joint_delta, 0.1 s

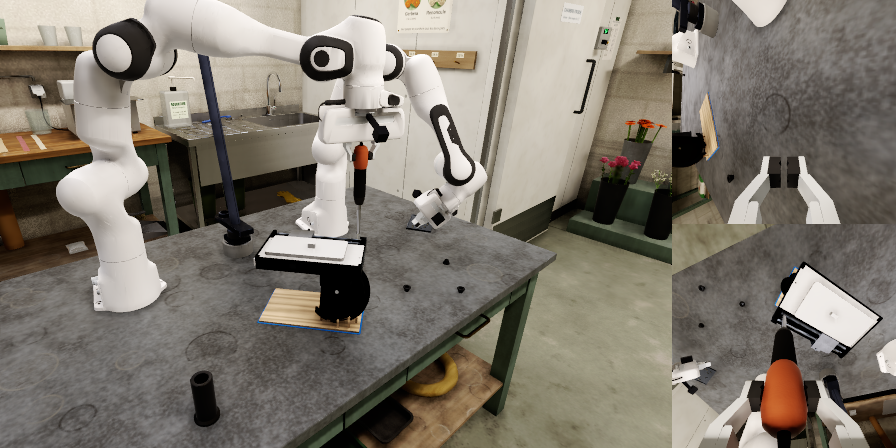R joints 43 10 4 93 -1 77 -113, 482 94 420, 0 1 -100, -34 -94 -1, 34. L joints -40 19 3 137 16 72 -51, 350 516 87, -40 -64 -66, -11 74 -66, 5. Camera 1133 -550 649, -69 60 -41, 65 76 2

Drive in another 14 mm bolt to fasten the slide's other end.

R500500500498500501501490 L496472495530444426409502
